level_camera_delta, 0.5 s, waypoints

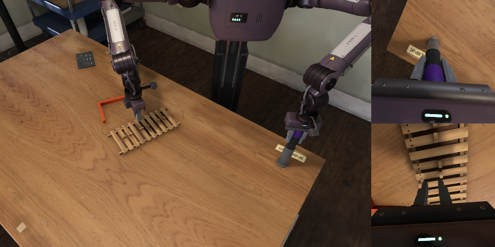R -202 877 822, 0 100 0, 50 0 -87, 21. L 412 807 640, 0 100 0, -99 0 13, 31. Base. Camera 964, 1 75 66, 100 -1 0

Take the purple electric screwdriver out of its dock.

R500500500 L500447500500500500469 B500500500
